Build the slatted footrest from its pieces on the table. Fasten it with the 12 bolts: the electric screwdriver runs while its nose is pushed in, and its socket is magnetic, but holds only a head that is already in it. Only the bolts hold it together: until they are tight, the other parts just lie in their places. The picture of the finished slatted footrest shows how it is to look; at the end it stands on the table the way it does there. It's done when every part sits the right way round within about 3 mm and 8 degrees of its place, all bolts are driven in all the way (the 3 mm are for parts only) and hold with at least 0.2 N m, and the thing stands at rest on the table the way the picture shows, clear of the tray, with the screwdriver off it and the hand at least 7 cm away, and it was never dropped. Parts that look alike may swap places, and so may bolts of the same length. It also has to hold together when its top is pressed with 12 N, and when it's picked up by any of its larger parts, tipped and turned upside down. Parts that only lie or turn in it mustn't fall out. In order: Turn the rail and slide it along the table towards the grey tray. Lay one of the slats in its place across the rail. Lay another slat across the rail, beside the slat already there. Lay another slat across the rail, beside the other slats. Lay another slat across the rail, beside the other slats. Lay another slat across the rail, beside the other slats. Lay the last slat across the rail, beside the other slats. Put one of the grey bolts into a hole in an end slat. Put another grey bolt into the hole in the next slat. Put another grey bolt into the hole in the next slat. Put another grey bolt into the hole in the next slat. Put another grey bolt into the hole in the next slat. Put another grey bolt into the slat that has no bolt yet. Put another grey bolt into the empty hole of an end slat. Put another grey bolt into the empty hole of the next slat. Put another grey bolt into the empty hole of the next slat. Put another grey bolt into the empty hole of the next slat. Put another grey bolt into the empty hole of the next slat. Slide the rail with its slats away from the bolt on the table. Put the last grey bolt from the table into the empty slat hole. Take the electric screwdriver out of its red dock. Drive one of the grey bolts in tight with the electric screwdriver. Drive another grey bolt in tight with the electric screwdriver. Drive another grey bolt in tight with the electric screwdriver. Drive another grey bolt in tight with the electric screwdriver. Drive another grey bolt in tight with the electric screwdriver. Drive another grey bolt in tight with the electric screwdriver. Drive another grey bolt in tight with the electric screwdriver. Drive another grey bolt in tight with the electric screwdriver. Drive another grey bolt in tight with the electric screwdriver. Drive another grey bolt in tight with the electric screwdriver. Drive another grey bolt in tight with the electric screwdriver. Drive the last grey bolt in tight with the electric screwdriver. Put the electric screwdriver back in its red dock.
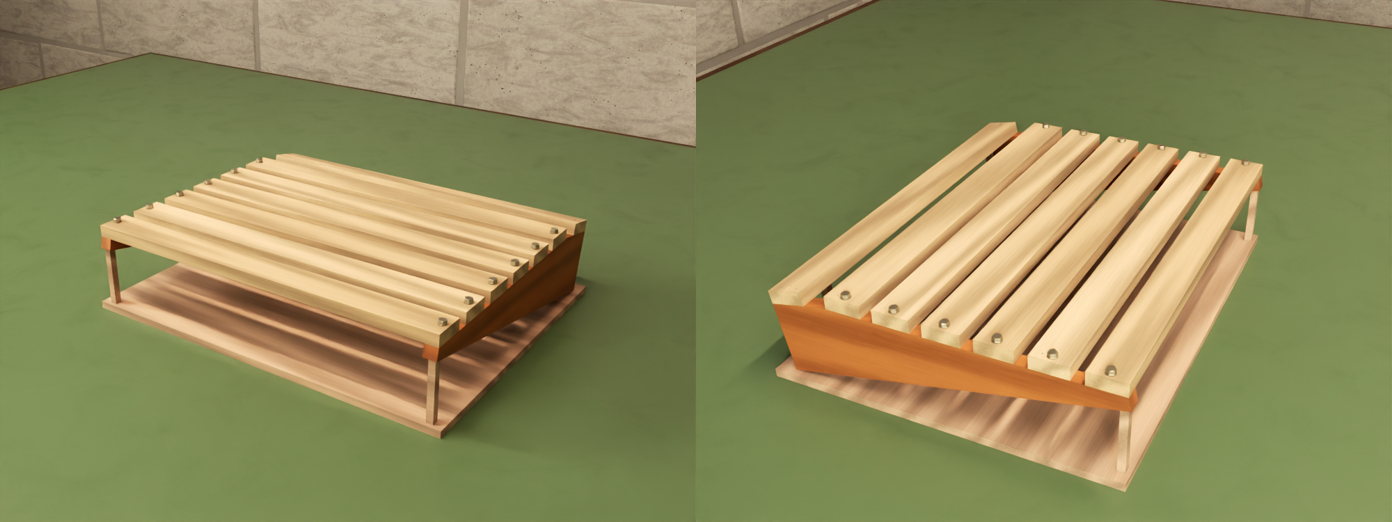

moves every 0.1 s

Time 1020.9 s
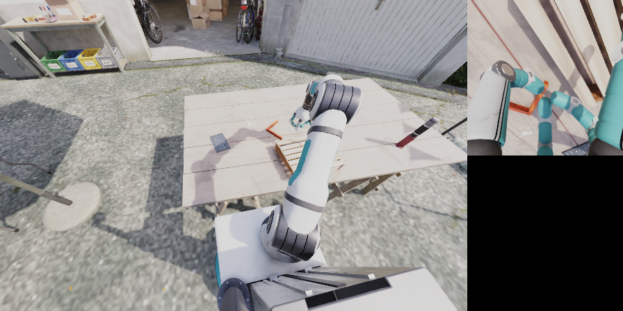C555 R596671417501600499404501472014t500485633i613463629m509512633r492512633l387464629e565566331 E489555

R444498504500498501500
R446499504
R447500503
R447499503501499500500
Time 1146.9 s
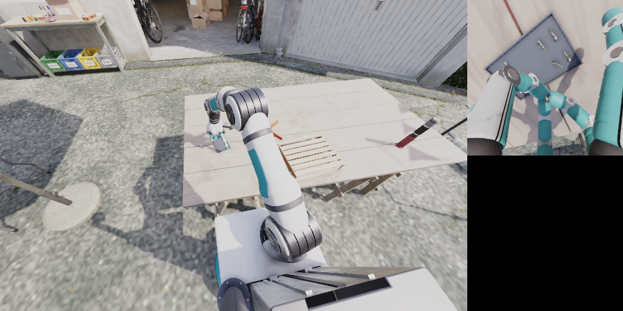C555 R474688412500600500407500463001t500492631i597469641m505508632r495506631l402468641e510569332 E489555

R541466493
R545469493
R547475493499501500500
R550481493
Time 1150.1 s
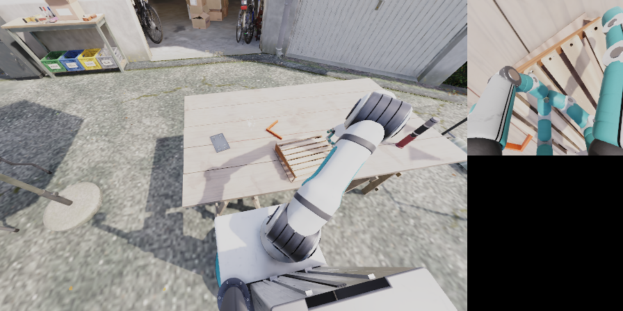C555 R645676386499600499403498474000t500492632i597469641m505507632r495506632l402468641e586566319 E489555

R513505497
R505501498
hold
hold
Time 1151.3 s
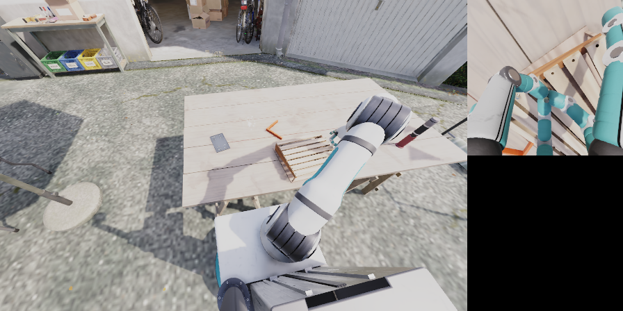C555 R649678385500600499403499475000t500493632i597469641m505507632r495506632l402468641e588568319 E489555

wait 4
R500501498r501501500
R500505495
R501510492
R501514491501500500500
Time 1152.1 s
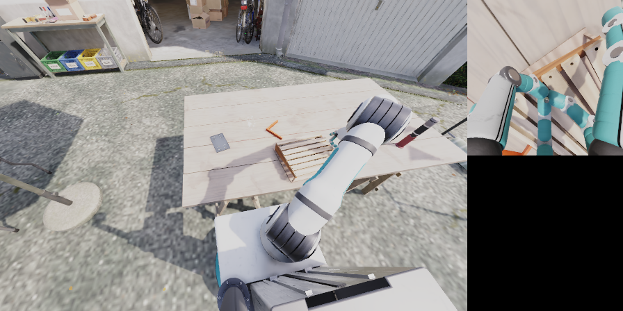C555 R649680384500600499403499475000t500493632i597469641m505507632r495506632l402468641e588569319 E489555

R501515492
R501510494
R501504497m497497497
hold
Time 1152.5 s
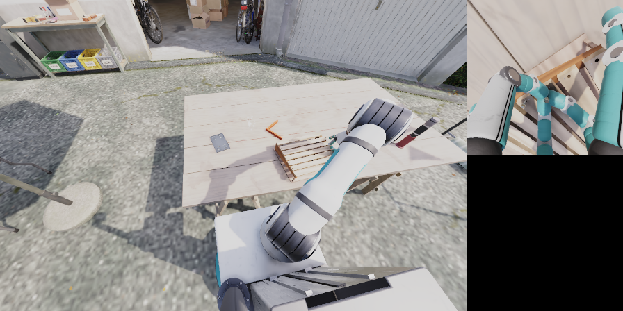C555 R650685382500600500403500475000t500493632i597469641m505507632r495506632l402468641e589570319 E489555

R499499499
Rm498497498r502499499
hold
R499499499
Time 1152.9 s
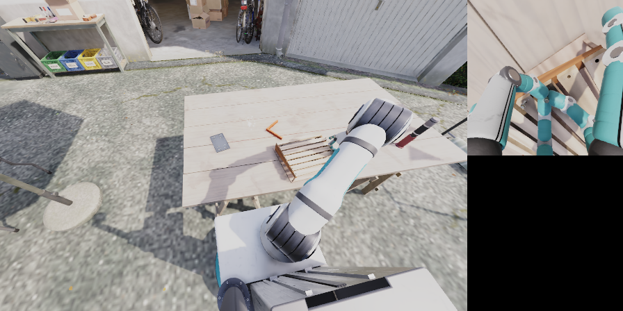C555 R650685382500600500403500475000t500493632i597469641m505507632r495506632l402468641e590570319 E489555

Rm498497497
hold
hold
hold
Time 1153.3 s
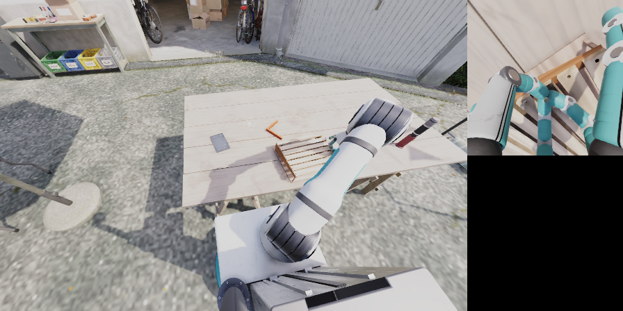C555 R650685382500600500403500475000t500493632i597469641m505507632r495506632l402468641e590570319 E489555

hold
R499499500
R499500500r501500500
R499502499
R499503499
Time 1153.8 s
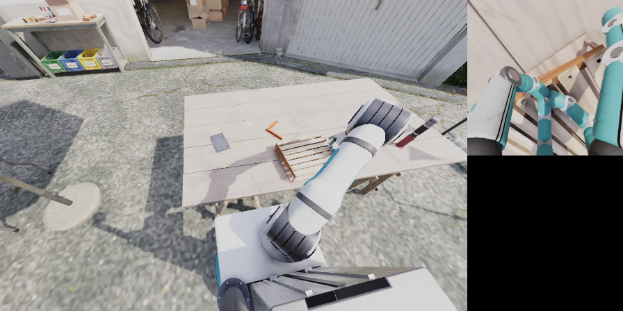C555 R650686382500600500403500475000t500493632i597469641m505507632r495506632l402468641e590570319 E489555

hold
Rr502499499
hold
Rr501500500
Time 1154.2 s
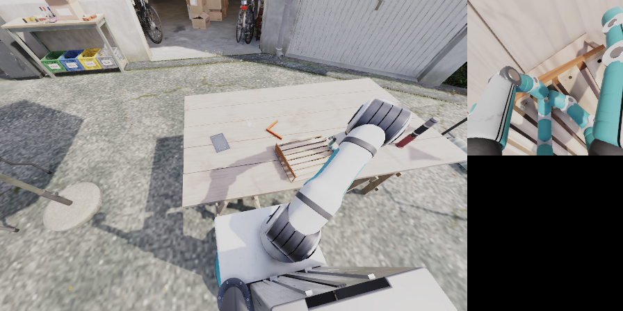C555 R650686382500600500403500475000t500493632i597469641m505507632r495505632l402468641e590571319 E489555

R500500499
hold
hold
Rr501499499
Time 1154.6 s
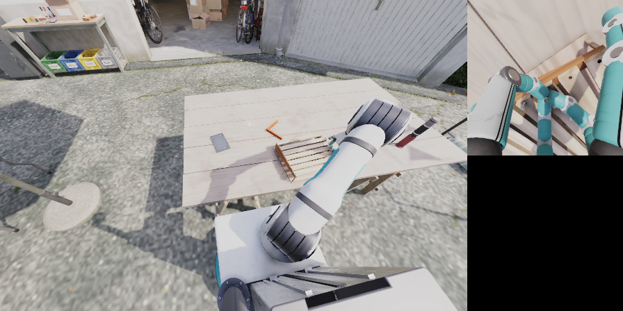C555 R650686382500600500403500475000t500493632i597469641m505507632r495505632l402468641e590571319 E489555

hold
Rr501500500
Rt500501499m499499499
Rt500499500m500501500r500501500
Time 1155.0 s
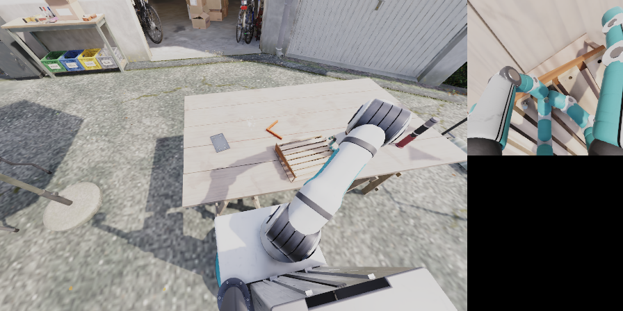C555 R650686382500600500403500475000t500493632i597469641m505507632r495505632l402468641e590571319 E489555

hold
Rt500499500m501501500r499501500
Rt500499500m501501500r499501500
Rt500497500m502503500r498503500
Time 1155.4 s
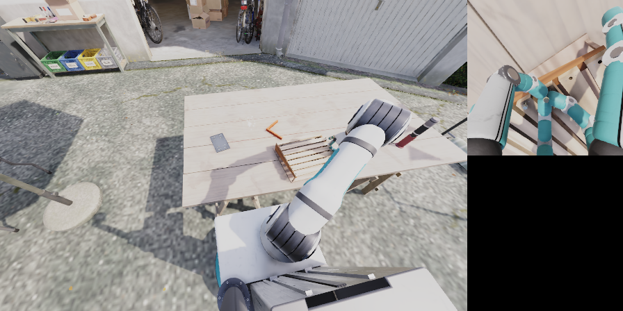C555 R650686382500600500403500475002t500491631i597469641m505508631r495506631l402468641e590571319 E489555

Rt500492500i504499498m504505501r496506501l496499498
Rt500491501i509497494m504505501r496506502l491497494
Rt500492501i512496492m504504502r497505502l489497492
Rt500498501i510496492m503504502r497504502l493498494
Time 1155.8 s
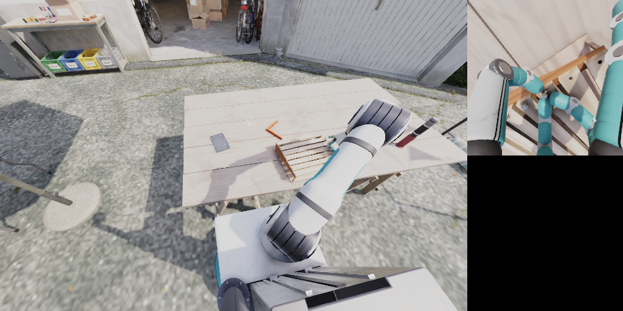C555 R650686382500600500403500475015t500482632i607465634m509512631r492511631l393465635e590571319 E489555

Ri507497494m503503502r498504502l494498495
Rt500502500i503499497m503503502r498504502l495498496
R499498499m502503502
R499495499r498503502
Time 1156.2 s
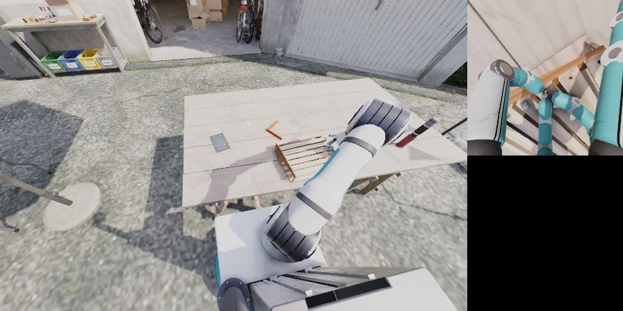C555 R650686382500600500403499475018t500484632i609464633m510514633r490514632l389464631e590571319 E489555

R499488499i504499496m501502502l499500498
R499481499m500500501r500499500
R499474507m499499499r501499499
R498470516t500502499i501500499m498497498r502497498l499500499
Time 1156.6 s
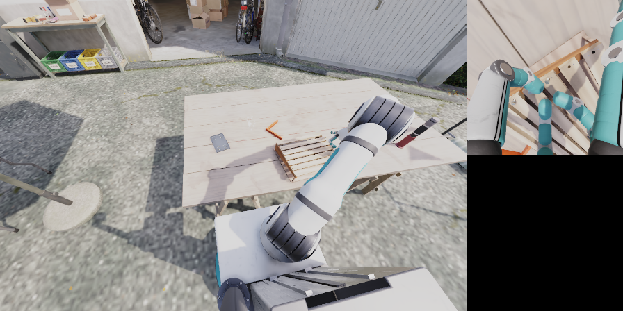C555 R650678385500600500403500475019t500484632i609464632m511515633r490514633l391465633e588568318 E489555

R498478515t500503498i499500501m498497497l501500501
R499490506i498501502l502500502
Ri498501502r501498499l502500502
Ri498501502m499499500l502501502
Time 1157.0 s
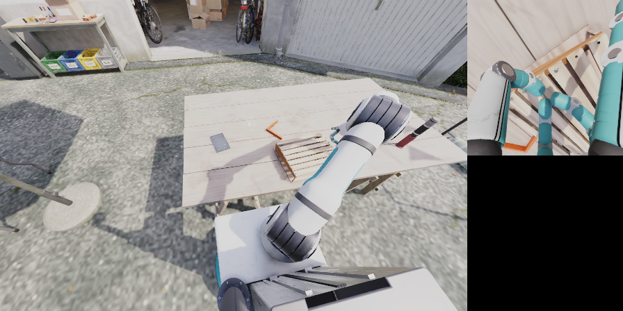C555 R650674387500600500403500475013t500486631i607465634m509512631r491512632l393465635e587568319 E489555

Ri497501502l502501502
hold
Rl501500501
Ri497501502
Ri496501503
Ri495501503
